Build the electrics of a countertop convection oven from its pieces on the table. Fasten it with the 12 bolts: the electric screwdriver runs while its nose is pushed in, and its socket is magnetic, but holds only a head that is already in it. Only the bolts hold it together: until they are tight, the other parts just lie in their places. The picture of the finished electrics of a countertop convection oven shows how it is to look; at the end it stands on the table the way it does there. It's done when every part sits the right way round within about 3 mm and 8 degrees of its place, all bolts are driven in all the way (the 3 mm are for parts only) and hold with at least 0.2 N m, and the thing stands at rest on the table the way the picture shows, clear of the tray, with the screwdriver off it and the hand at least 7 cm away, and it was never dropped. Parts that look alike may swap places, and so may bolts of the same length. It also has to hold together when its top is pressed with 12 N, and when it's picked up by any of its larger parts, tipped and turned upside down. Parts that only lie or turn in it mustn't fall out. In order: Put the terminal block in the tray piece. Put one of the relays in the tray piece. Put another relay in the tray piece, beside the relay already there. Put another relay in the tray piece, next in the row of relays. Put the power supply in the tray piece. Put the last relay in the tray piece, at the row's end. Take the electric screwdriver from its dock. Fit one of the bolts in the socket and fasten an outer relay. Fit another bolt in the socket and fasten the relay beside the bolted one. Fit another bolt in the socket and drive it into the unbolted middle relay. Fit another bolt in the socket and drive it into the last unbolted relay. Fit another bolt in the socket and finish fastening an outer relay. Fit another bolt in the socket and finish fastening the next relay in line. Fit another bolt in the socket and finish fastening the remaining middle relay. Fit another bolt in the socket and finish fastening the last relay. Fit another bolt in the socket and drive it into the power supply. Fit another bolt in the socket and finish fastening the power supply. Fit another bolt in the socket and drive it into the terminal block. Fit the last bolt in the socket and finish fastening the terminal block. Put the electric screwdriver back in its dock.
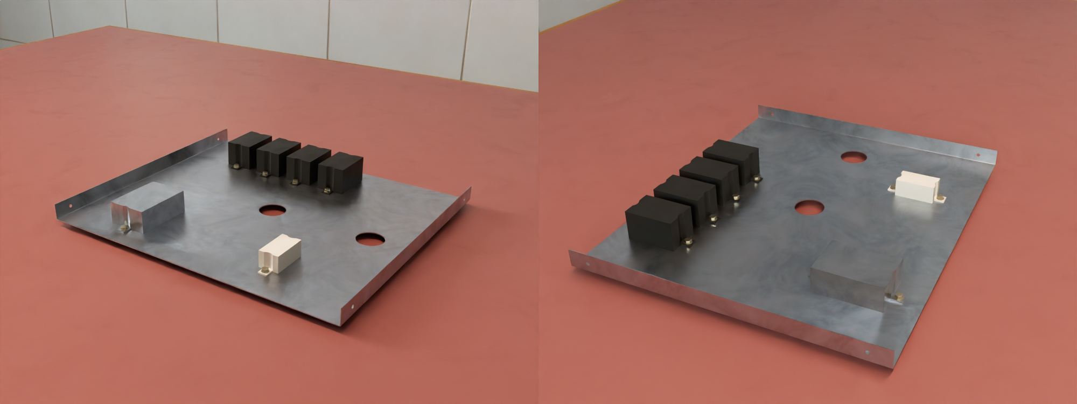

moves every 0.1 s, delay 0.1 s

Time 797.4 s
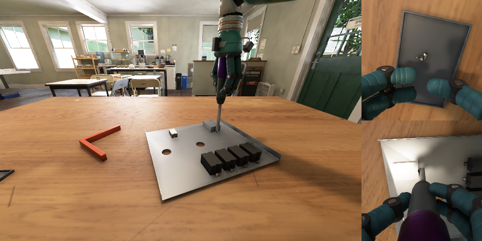C524 R532519351499600498535499407019t500481645i512517645m488519647e582468296 L385546296501600500520500402010t500514629i512487631m488487631e365448235 E500524

hold
hold
hold
hold
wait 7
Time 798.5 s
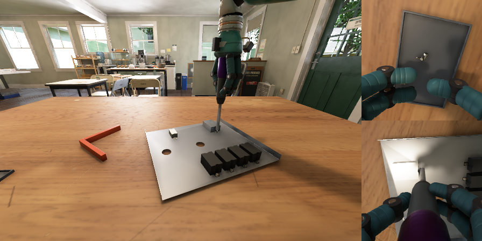C524 R532519351499600498535499407019t500481645i512517645m488519647e582468296 L385546296501600500520500402010t500514629i512487631m488487631e365448235 E500524

hold
Ri500478491
hold
hold
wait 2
